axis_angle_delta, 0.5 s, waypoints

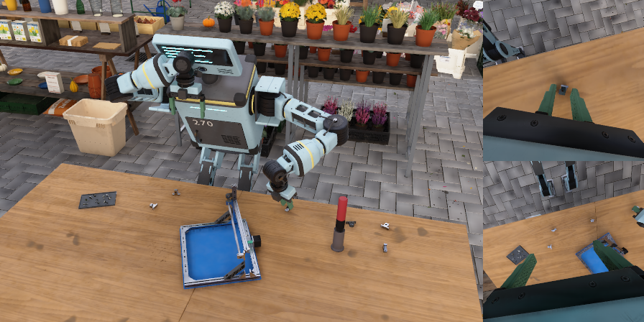R 365 -11 383, 0 -1 -100, 0 100 -1, 110. L 384 396 32, -33 19 -92, 48 88 1, 28. Base. Camera 1898 658 1190, -81 -24 -53, -28 96 -2

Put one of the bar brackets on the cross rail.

right position: 0.0 0.0 0.0
left position: -0.1 0.1 -2.1
